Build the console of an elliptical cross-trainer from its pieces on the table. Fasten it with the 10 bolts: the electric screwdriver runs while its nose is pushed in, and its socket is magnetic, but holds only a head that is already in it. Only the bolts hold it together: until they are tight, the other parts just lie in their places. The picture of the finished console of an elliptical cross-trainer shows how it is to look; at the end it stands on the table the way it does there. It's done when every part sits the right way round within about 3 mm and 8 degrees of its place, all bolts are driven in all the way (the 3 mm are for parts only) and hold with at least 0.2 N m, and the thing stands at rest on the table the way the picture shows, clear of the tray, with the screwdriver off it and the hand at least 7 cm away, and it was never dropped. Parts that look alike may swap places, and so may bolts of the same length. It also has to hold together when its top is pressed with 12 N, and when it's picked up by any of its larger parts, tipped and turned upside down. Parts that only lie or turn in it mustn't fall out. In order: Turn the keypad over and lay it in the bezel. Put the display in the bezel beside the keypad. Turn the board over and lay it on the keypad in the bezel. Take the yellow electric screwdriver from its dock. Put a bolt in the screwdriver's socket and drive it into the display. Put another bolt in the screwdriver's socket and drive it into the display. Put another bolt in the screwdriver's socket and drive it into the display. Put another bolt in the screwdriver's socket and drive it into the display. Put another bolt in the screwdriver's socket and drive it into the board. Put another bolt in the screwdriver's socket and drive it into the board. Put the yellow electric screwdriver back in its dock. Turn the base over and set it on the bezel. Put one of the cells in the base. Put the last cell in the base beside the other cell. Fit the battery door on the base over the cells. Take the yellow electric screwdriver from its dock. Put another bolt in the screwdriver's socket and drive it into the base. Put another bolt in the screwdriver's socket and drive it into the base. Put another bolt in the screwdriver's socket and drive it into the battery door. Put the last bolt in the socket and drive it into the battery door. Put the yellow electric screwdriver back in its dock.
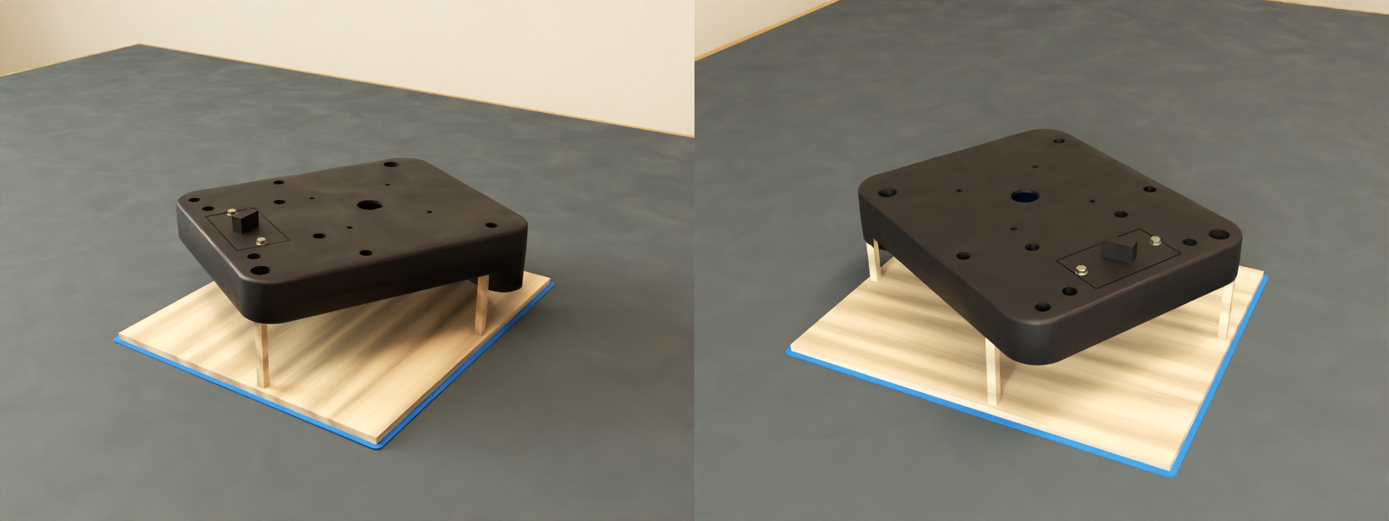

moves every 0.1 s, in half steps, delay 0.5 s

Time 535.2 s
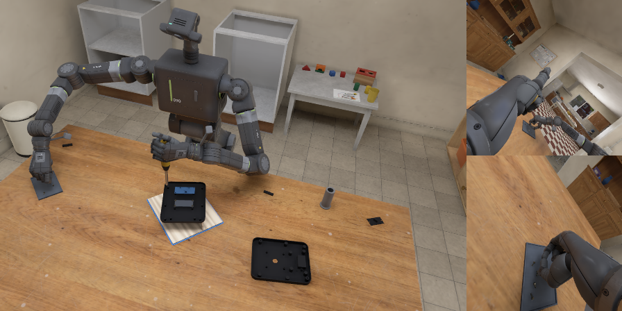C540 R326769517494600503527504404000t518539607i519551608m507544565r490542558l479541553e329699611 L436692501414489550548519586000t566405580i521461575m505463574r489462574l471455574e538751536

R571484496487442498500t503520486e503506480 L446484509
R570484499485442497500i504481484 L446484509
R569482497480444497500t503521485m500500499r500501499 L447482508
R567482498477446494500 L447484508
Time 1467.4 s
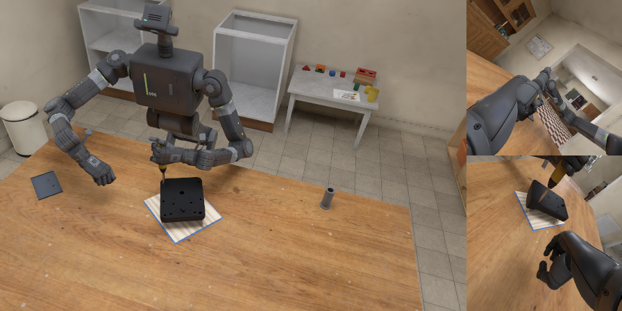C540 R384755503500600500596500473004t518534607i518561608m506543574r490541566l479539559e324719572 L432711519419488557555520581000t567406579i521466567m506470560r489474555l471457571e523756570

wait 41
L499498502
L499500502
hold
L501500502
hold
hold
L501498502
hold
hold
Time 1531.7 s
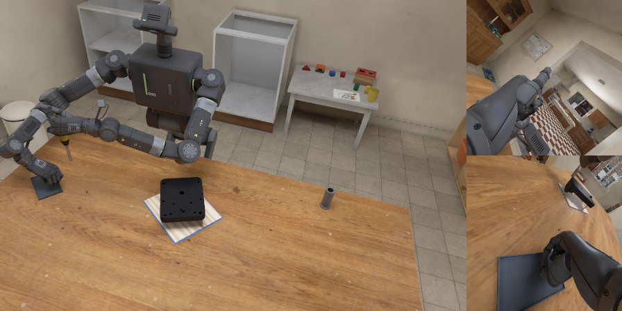C540 R323776520500600500600500498000t518542605i523551607m506544573r490541565l479539559e313719590 L344681517416490553551519584000t567406579i521466567m506470560r489474555l471457571e465727523

R503502480m500500497l501501498 L502498501
R500502479t506519487i504483487m500500497r500501497l500501498
R503500480i504482486m500500497
R502498487t506519486m500501498r500501498l500501498
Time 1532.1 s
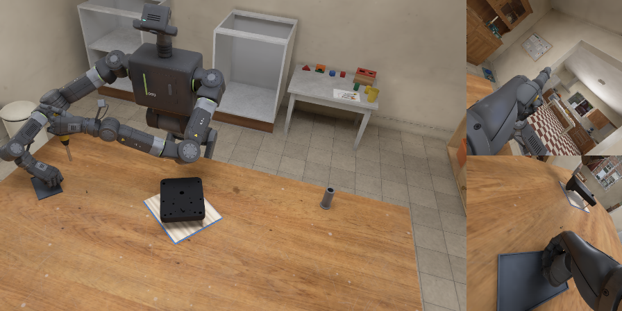C540 R323779519501600500600499498000t515543605i520551607m506544569r490540561l479539555e315720588 L344681517416490553551519584000t567406579i521466567m506470560r489474555l471457571e465727523

R503490497m500501498l500501499
R502482506r500501499
R502476508r499501499
R504474507
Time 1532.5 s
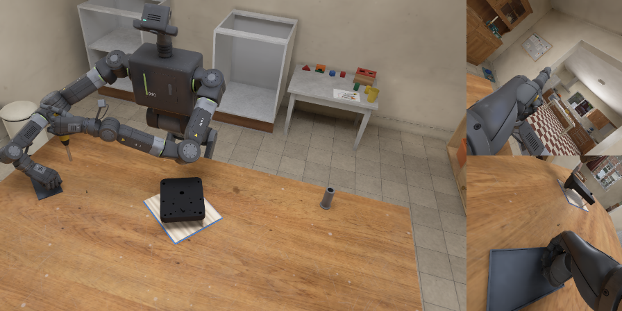C540 R323779515501600500600499498000t515543605i519551607m507544565r490541558l479541552e317719583 L344681517416490553551519584000t567406579i521466567m506470560r489474555l471457571e465727523

R504474505
R503474503
R502474501
R503474503
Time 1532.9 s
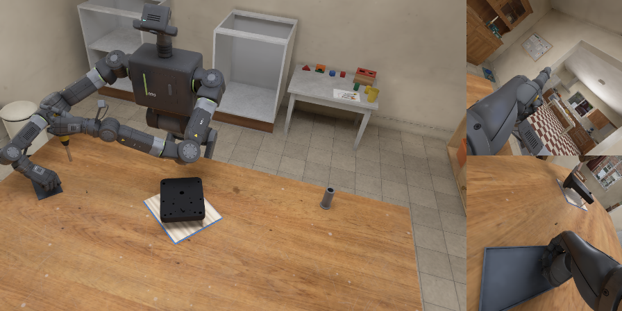C540 R323778514500600500600500498000t515543605i519551607m507545563r490542556l478542551e317719583 L343681517416490553551519584000t567406579i521466567m506470560r489474555l471457571e465727523

R501474504
R504476505
R504476505
R504480505
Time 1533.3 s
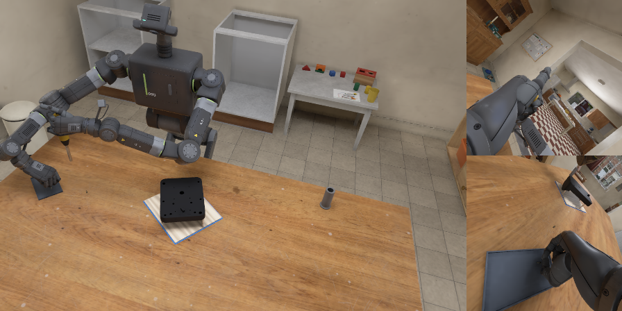C540 R323773514500600500600500498000t515543605i519551607m507545563r489543556l478542551e315717584 L344681517416490553551519584000t567406579i521466567m506470560r489474555l471457571e465727523

R501486504
hold
hold
hold
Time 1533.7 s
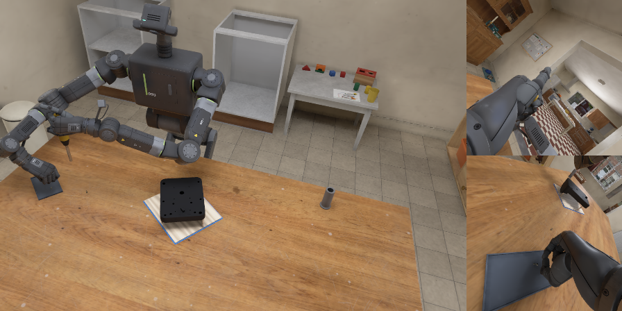C540 R323769515500600500600500498000t515543605i519551607m507545563r489543556l478542551e314716586 L344681517416490553551519584000t567406579i521466567m506470560r489474555l471457571e465727523

hold
hold
hold
hold
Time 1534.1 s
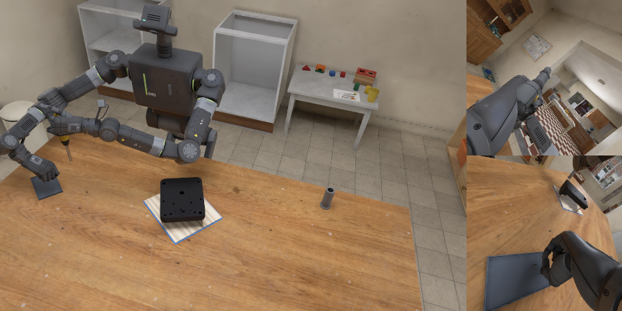C540 R323767515500600500600500498000t515543605i519551607m507545563r489543556l478542551e314716586 L344681517416490553551519584000t567406579i521466567m506470560r489474555l471457571e465727523

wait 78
R500498492498504501500t505515489i503486489m500500502r500500501l500499501
R497500482498510501500t504504496i501497496m500499506r500499504l501498503
R497510482500512500500t503493501i499507500m500497508r501498508l501497506
R497522490501508502500t502491502i498509501m500499509r500499505l501498506
R499526498t501492502
R502522499m500500502r500500502l500500503
R502512501i500501500m500501501
Rr500500502
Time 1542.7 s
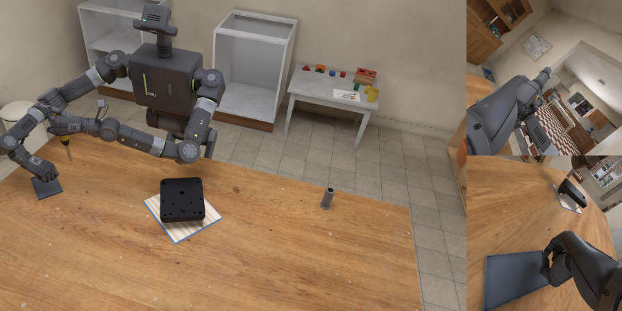C540 R322768513500600500600500495000t516542605i520552607m507544567r490542559l479540553e315716584 L344681517416490553551519584000t567406579i521466567m506470560r489474555l471457571e465727523

Rr500500502
hold
hold
hold
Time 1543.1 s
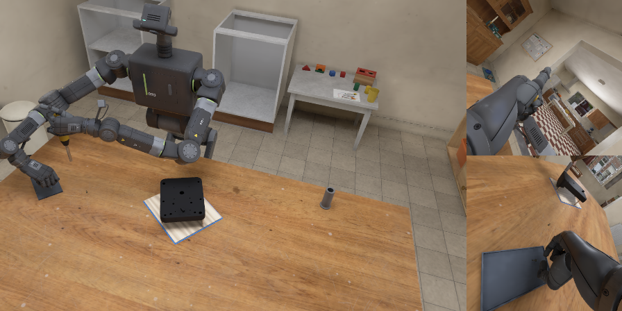C540 R322773512500600500600500492003t517534606i518560608m507543574r490541564l479539559e316718583 L344681517416490553551519584000t567406579i521466567m506470560r489474555l471457571e465727523

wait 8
R503500503
R504504505
R504506507
R504508507
R502508508
R502510508
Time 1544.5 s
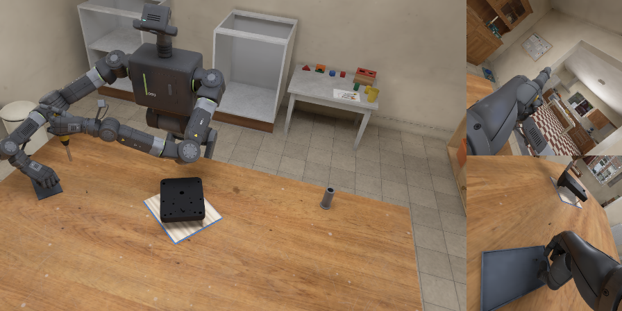C540 R322773512500600500600500492004t517534606i518560608m507544574r490541566l479539560e316718584 L344681517416490553551519584000t567406579i521466567m506470560r489474555l471457571e465727523

R502510508
R504510507
R503508503
R502508501
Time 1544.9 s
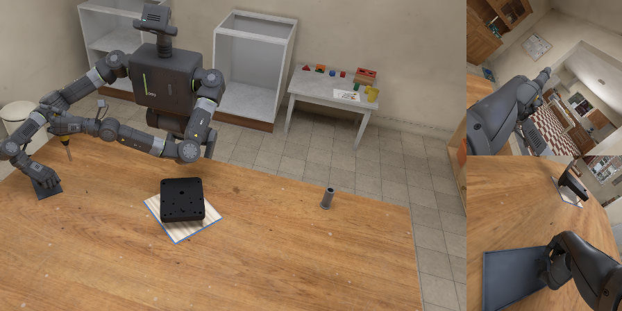C540 R322775513500600500600500492004t517534606i518560608m507544574r490541566l479539560e316719585 L344681517416490553551519584000t567406579i521466567m506470560r489474555l471457571e465727523

R502510501
R502512501
R502510501
R502510501
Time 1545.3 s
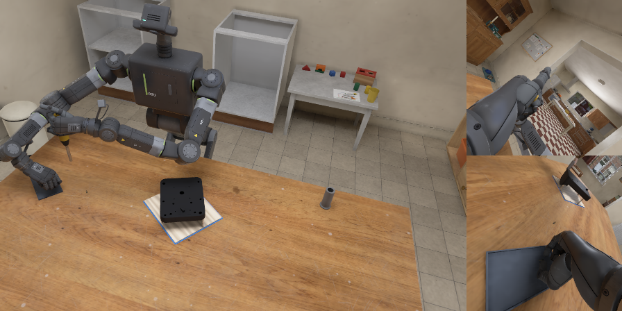C540 R322777514500600500600500492004t517534606i518560608m507544574r490541566l479539560e316720586 L344681517416490553551519584000t567406579i521466567m506470560r489474555l471457571e465727523

hold
R502496501
hold
hold
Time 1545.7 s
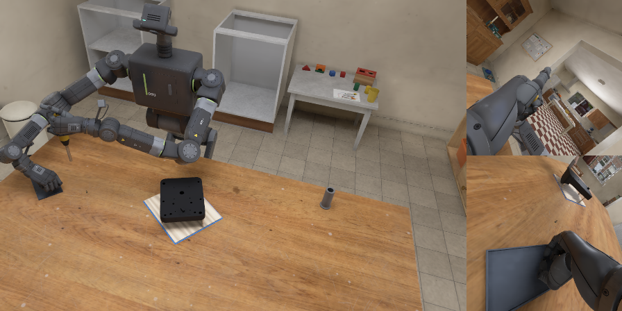C540 R322780514500600500600500492004t517534606i518560608m507544574r490541566l479539560e317720585 L344681517416490553551519584000t567406579i521466567m506470560r489474555l471457571e465727523

hold
hold
hold
hold
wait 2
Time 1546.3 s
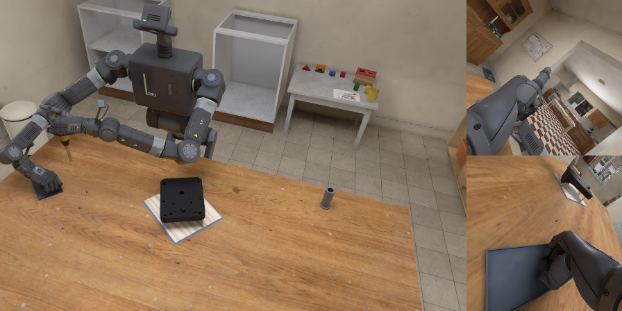C540 R322780514500600500600500492004t517534606i518560608m507544574r490541566l479539560e317721585 L344681517416490553551519584000t567406579i521466567m506470560r489474555l471457571e465727523

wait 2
R501496502t500505500i500495500
hold
Ri501495500
Ri501495500
Rt500501500i501495500
Rt500501500
Rt500504500
Rt500501499i500498499
R503496503t500503497i500496497m500500498r500500498l500500498
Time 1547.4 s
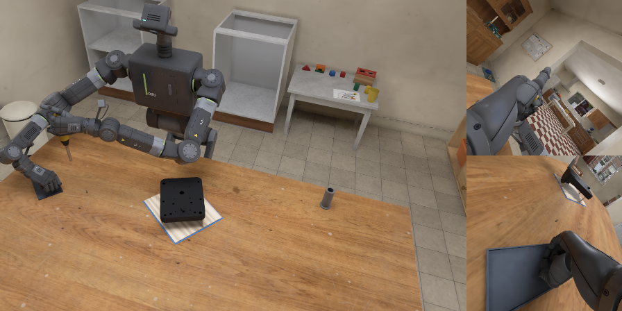C540 R322780514500600500600500492000t518538606i519555608m507544574r490541566l479539560e317721585 L344681517416490553551519584000t567406579i521466567m506470560r489474555l471457571e465727523

R503494503t501504497i501494496m500500497r500500497l501500497
R502492501t501505497m500500497r500500497
R502490501m500500497r500500497l501500497
R502490501m500500497r500500497
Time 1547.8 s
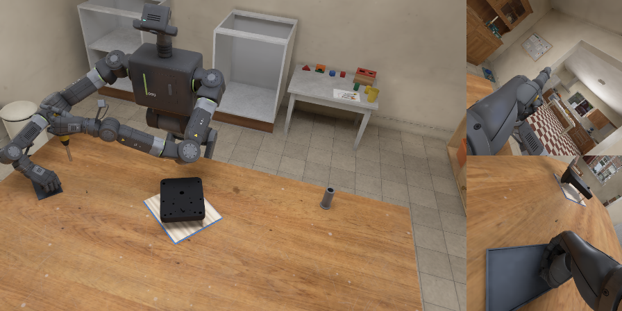C540 R322780514500600500600500492000t517539607i519552609m507544574r490541566l479539560e317721585 L344681517416490553551519584000t567406579i521466567m506470560r489474555l471457571e465727523

Rm500500497r500500497l500500498
Rm500500497r500500497l500500498
Rm500500497l500500498
Rm500500497r500501497l500501498
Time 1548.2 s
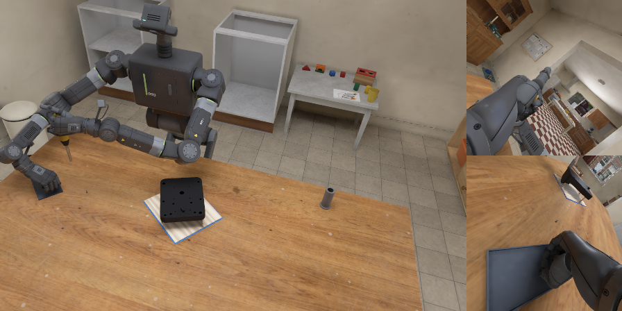C540 R322780514500600500600500492000t518539606i519551608m507544571r490541563l480539557e317720585 L344681517416490553551519584000t567406579i521466567m506470560r489474555l471457571e465727523

Rm500500497
Rm500500497l500501499
Rm500501498r500501498l500501499
Rt501506497i501494496
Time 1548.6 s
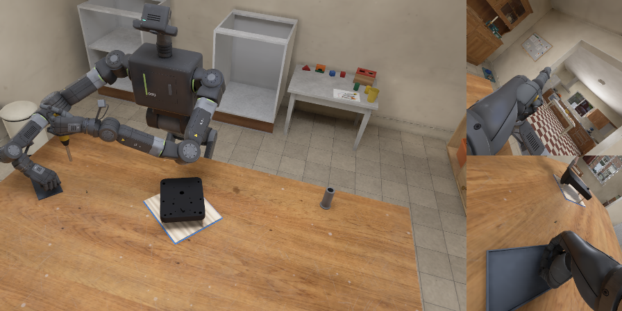C540 R322779514500600500600500492000t518539606i519551608m507544567r490540559l479539554e316720585 L344681517416490553551519584000t567406579i521466567m506470560r489474555l471457571e465727523

Rt501512493i502489492m500500501r500501500l500501500
Rt503519488i504483487
R502490501t503521486i504481485
R504480501m500500499r499501499
